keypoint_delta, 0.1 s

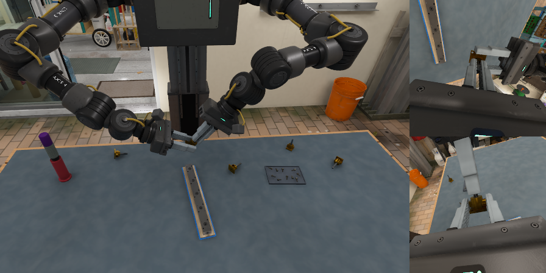R -35 507 576, 91 41 9, 10 0 -100, 32. L -14 485 578, -63 77 -6, -77 -63 -7, 7. Camera 777, 1 64 77, 100 -1 0

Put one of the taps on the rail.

R500500500499500514502500487 L500500500505504501494495500
